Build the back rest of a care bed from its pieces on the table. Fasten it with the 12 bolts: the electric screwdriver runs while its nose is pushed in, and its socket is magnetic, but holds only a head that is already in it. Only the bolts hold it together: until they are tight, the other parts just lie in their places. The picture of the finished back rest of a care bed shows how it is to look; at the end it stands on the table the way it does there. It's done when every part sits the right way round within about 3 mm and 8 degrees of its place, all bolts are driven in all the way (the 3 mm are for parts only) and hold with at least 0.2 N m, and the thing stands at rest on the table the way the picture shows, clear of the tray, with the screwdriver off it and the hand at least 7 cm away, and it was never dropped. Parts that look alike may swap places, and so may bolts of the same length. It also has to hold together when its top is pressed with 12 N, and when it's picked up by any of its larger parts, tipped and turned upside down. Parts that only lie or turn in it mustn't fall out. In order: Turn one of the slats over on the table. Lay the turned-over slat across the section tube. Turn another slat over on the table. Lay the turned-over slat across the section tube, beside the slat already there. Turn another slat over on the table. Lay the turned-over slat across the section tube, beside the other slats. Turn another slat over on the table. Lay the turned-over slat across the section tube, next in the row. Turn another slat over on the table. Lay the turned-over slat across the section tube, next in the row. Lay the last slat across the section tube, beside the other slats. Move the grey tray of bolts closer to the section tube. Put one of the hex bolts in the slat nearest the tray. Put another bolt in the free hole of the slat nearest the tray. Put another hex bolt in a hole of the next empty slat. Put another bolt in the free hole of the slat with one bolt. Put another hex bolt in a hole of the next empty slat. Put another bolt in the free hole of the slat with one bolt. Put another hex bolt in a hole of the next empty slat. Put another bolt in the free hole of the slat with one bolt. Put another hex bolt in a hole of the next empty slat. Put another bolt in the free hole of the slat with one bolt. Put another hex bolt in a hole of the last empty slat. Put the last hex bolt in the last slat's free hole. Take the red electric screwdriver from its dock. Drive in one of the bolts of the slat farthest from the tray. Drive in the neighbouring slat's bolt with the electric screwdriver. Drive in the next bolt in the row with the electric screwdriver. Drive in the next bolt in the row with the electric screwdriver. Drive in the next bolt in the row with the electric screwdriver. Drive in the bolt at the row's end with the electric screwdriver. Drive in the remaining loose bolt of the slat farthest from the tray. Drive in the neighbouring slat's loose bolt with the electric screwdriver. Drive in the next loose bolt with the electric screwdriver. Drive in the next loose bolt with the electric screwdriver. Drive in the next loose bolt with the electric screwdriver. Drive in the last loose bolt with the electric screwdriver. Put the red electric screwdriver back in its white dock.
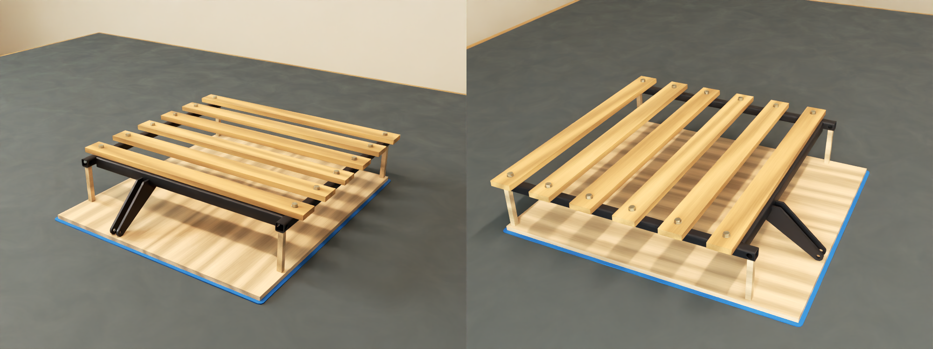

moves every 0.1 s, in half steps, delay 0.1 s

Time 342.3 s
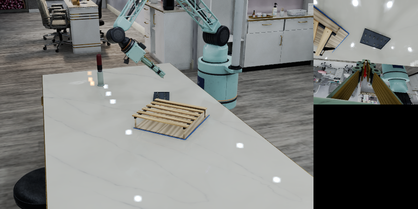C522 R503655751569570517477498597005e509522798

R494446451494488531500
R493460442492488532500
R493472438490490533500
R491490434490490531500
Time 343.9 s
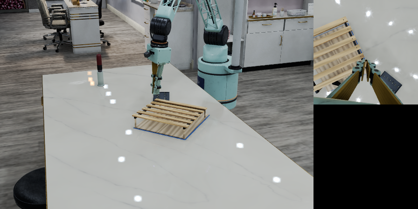C522 R496667707491600501451495587005e547507786

hold
hold
hold
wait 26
R503500501
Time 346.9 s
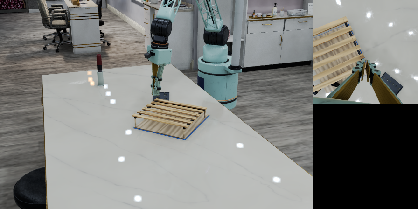C522 R496668707490600500450495587005e547507786

R506502503
R513506507
R518508513
R519510514
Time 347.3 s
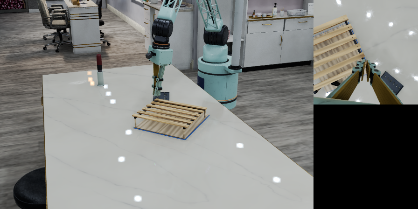C522 R498669708490600500451495587005e548506786

R519510514
R516512512
R508510507
R504508503
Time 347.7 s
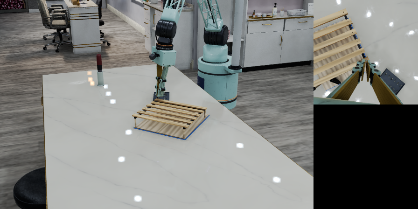C522 R501671711490599500450495587005e550505786

hold
R500502500
hold
hold
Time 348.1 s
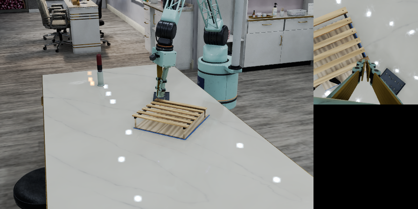C522 R502672711490600500450495587005e550506786

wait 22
R500502500
R500506500
R502508499
R500508500
hold
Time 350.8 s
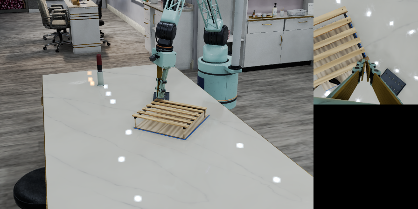C522 R502673711490600500450495587005e550506785

hold
hold
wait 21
R502502499
hold
